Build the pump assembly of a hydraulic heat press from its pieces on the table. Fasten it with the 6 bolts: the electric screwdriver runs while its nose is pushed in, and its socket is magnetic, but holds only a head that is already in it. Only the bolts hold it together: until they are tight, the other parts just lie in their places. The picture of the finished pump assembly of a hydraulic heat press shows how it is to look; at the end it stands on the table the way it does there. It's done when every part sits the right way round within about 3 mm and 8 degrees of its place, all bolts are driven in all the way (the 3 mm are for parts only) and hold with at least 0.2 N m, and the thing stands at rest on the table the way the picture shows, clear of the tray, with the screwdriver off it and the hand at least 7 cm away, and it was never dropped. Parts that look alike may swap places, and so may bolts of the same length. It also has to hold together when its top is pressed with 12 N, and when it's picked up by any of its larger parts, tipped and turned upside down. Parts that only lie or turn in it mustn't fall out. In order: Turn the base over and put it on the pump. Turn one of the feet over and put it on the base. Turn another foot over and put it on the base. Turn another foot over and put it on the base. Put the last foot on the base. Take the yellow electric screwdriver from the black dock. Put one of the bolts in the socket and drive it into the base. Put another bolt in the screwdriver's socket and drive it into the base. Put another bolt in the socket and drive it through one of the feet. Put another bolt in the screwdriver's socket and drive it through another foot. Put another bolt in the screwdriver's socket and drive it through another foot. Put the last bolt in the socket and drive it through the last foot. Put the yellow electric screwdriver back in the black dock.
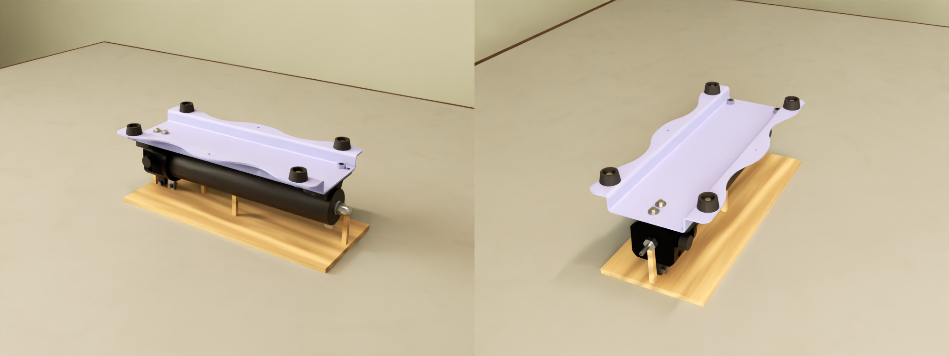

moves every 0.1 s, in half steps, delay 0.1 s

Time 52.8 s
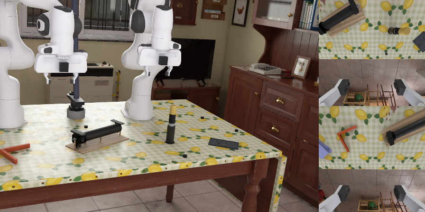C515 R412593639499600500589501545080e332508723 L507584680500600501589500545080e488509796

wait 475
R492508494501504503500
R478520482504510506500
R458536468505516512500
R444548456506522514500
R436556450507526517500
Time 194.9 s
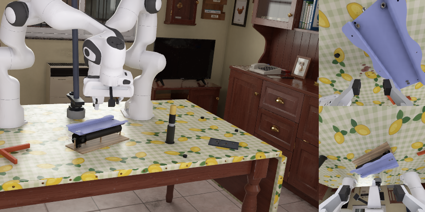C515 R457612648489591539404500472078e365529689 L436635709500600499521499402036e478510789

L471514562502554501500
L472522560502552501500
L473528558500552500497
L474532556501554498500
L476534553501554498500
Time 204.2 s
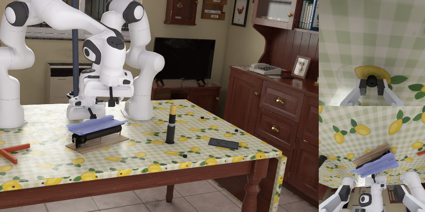C515 R457612648489591539404500472078e365529689 L422671740500600500415499448019e458522771

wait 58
L499486497500498500500
L497470496499494502500
L496456487496482507500e529474532
L495452479496466513500
L491448473496454518500
L488444470496448521500
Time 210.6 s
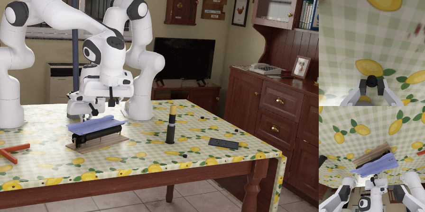C515 R457612648489591539404500472078e365529689 L421663737494600497423494437019e464517777

L489442468498448521500
L492442467500450522500
L492442467501450525500
L491442469503448526500
L491444469505450525500
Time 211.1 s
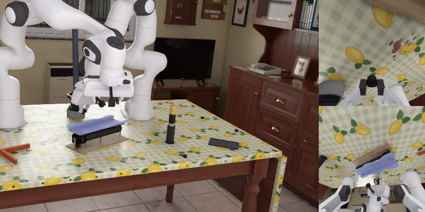C515 R457612648489591539404500472078e365529689 L418648729477597489464480409019e472512785

L494444468507450526500
L495444466509452527500
L495442466511452528500
L496444464513454529500
L496442460513454531500e510496530
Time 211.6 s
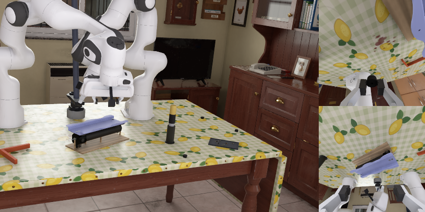C515 R457612648489591539404500472078e365529689 L416633720461590480514484402019e472510798

L497444461515456532500
L500444464517458533500
R498500504501508498500 L503446463517458533500
R496502509504518496493 L505444462519458534500
R493502514508532493500 L506446461521462535500
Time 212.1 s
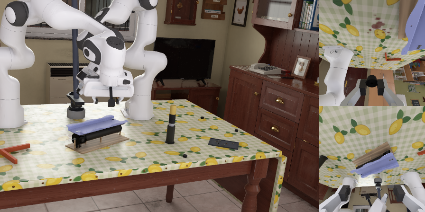C515 R457612648490591539403500474078e365529689 L416618710445579473554508416019e474509805

R490502520512544490487 L510448458522462536500
R488502523516550490500 L510450458524464537500
R488504528518550491494 L512452459524466537500
R487504525522550491500 L515454456524466537500
R486500524524550492493 L519458453526468538500
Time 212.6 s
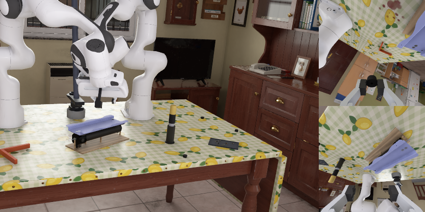C515 R454613655517585550402509518059e356521695 L418603698431564466570549449019e476508807

R485502521526548493500 L523460453528470538500
R487502525528546494494 L528460453530472539500
R486502524532546494500 L536468455531474540500
R486500524534544495494 L543478459531476540500
R486500524535540493500 L549494464531476540500
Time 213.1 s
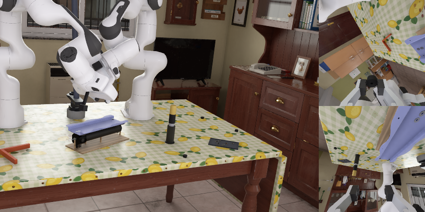C515 R451613661543571556418505557046e350517699 L424594687422549462558579482019e479508804

R486500524537538494494 L553502470533478541500
R486500524540538496500 L555516478533482541500
R487500525543536495496 L559524485533484541500
R487502525543532495500 L555534492535484542500
R487502525544530493500 L553538497537486543500
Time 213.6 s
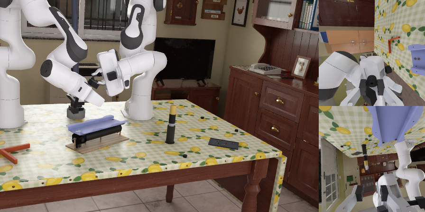C515 R447613668569546556446480582030e346514704 L440596679414528458520595522019e484509793

R489502526547528492500 L547540505537490543500
R490502524548526493500 L543540508537492543500
R496500527550524494500 L539542511535494542500
R500498527551522492500 L538544512536496540500
R503500526547518490500 L532538512528498534500
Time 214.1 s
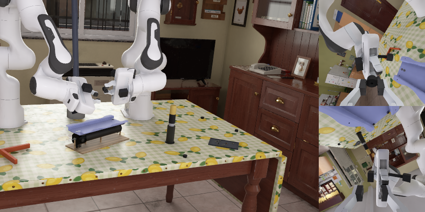C515 R446613675585518550465447577030e345514703 L452607681411508456481582554019e491512780

R505500521543514490500 L522526509519500525500
R513500518530508495500 L513514504511500514500
R523500516513502497500 L504506500
R522498513
hold
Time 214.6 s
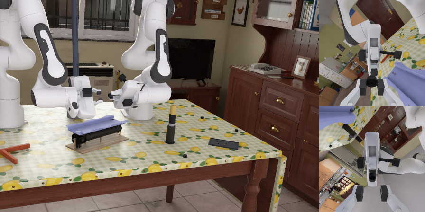C515 R449613680589500545469429563030e347516700 L456612682410500456468570564019e494515775

hold
hold
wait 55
R504500502
R514498503
R522494504
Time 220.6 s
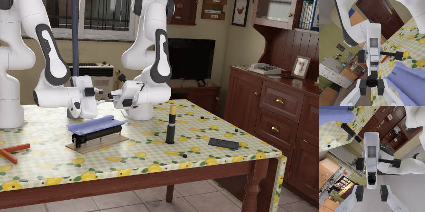C515 R450612680589500545468430563030e348516700 L456612682410500456469571563019e494515775

R522496504
R518498504500502500500
R513498504
R511498505
hold
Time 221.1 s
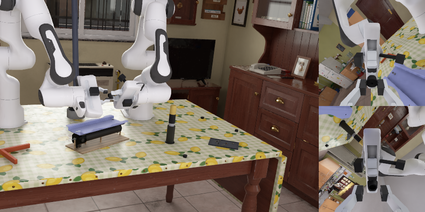C515 R455612682590500545469429564030e349516699 L456612682410500456469571563019e494515775

hold
R500500500500500500470
hold
hold
hold
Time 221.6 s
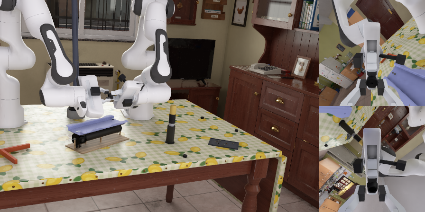C515 R456611682589500545468430564018e349516699 L456612682410500456469571563019e494515775

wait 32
L500498500500500500514
L500498500500500500513
hold
hold
L502502501
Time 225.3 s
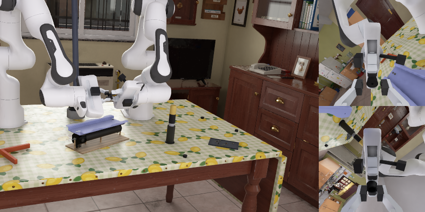C515 R456612682590500544469429564017e349516699 L456611682410500456469571564033e494515775

L514502507
L531502513
L553508502505500489500
L567516482512500477500
R500500491496500509500 L579522463517500466500
